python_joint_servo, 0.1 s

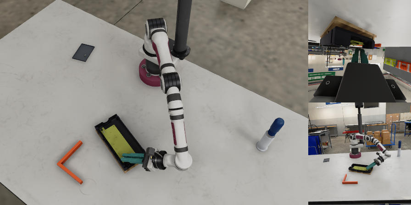R joints -44 83 45 -94 114 -84, 465 166 55, 31 -86 -40, 94 34 -1, 6. Camera 766 509 1086, -47 -32 -83, -56 83 0
arm.servo_j([-0.768, 1.442, 0.781, -1.648, 1.990, -1.471])
arm.gripper.move(0.006)

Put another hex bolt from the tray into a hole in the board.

arm.servo_j([-0.768, 1.447, 0.772, -1.650, 1.993, -1.477])
arm.gripper.move(0.000)
